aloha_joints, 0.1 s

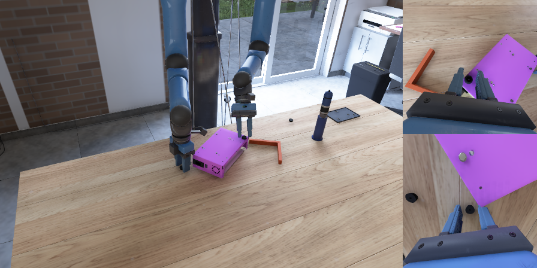R joints 16 12 74 0 -86 58, 485 -333 777, 0 0 -100, 96 27 0, 38. L joints -42 -2 93 -19 -53 -151, 475 -65 849, 63 -22 -74, -33 -95 0, 30. Torso joints 745. Base. Camera 1356 -606 1547, -77 31 -56, 37 93 0
[-0.736, -0.033, 1.625, -0.329, -0.928, -2.628, 0.32, 0.278, 0.201, 1.296, -0.003, -1.506, 1.018, 0.40, 0.745, 0.000, 0.000, 0.000]

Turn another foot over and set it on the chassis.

[-0.736, -0.033, 1.624, -0.329, -0.928, -2.628, 0.32, 0.279, 0.202, 1.290, -0.003, -1.499, 1.017, 0.40, 0.745, 0.000, 0.000, 0.000]
